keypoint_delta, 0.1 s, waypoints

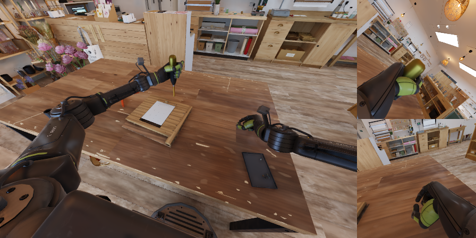R 290 442 387, -50 70 51, 72 1 70, 0, tips 17 37 106, 18 58 108, 6 43 74, -10 40 66, -21 39 60. L 33 259 574, 97 -8 -23, -21 16 -96, 0, tips 36 -65 101, 20 -35 72, 5 -34 72, -9 -29 68, -21 -28 67. Base. Head 17 47. Camera 531, 0 73 68, 100 0 0

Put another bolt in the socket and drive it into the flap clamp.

R508510428549532495555532488t500500500i500500500m500500500r500500499l500500500 L500499500500502495502501504t498495498i502492482m501489483r499485486l499489480 B500499500 E496500
